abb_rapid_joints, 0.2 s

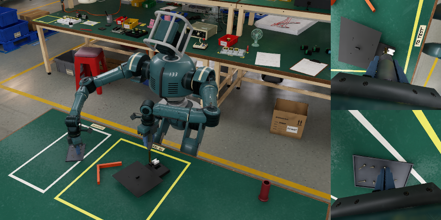R joints 67 48 -80 74 -102 79 -121, 529 -331 15, 0 1 -100, 54 84 0, 2. L joints 88 30 -85 103 -91 94 -27, 433 87 173, -1 -1 -100, -98 17 0, 37. Torso joints 353. Base. Camera 1550 816 1202, -74 -42 -53, -49 87 -1
T_ROB_R: MoveAbsJ [67.4,47.7,-80.4,74.1,-102.3,78.9,-120.7], vmax, fine, tool0;
T_ROB_R: g_MoveTo 1.7;
T_ROB_L: MoveAbsJ [87.8,30.3,-84.9,103.5,-90.7,94.1,-26.9], vmax, fine, tool0;
T_ROB_L: g_MoveTo 37.3;
Set_torso [353.0];
Set_base [0.0,0.0,0.0];

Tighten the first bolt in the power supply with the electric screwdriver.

T_ROB_R: g_MoveTo 0.2;
T_ROB_L: MoveAbsJ [87.9,30.3,-84.9,103.5,-90.7,94.1,-27.0], vmax, fine, tool0;
T_ROB_L: g_MoveTo 0.0;
Set_base [0.0,0.2,0.0];
